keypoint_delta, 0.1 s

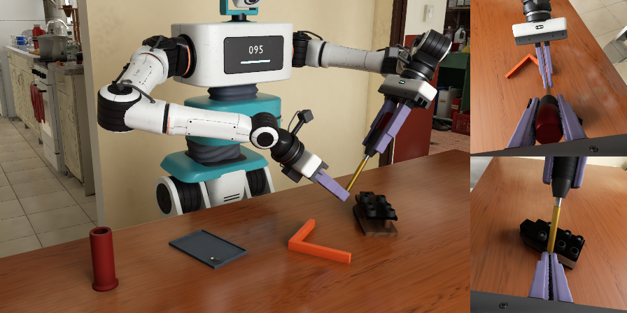R 245 398 1027, 72 65 26, 34 0 -94, 3. L 321 288 1054, -50 85 -18, -34 0 94, 32. Base. Camera 480, 0 29 96, 100 0 0

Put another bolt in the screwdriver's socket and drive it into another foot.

R500499500502499496499499505 L499501499504499492498499510 B500500500
